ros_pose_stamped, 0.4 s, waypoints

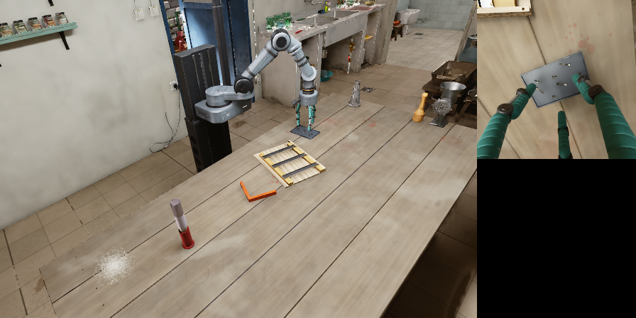R 431 333 814, 0 0 -100, -92 -40 0, 81. Base. Camera 1296 -894 1657, -64 51 -58, 67 73 -10
pose: {position: {x: 0.4306, y: 0.3333, z: 0.8139}, orientation: {x: 0.836, y: -0.549, z: -0.002, w: 0.000}}
gripper: {position: 0.0811}
base: {forward: 0.0000, left: 0.0000, turn_left: 0.000}

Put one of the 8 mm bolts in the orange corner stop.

pose: {position: {x: 0.4447, y: 0.3262, z: 0.8151}, orientation: {x: 0.725, y: -0.689, z: -0.001, w: 0.001}}
gripper: {position: 0.0277}
base: {forward: 0.0000, left: -0.0002, turn_left: 0.000}
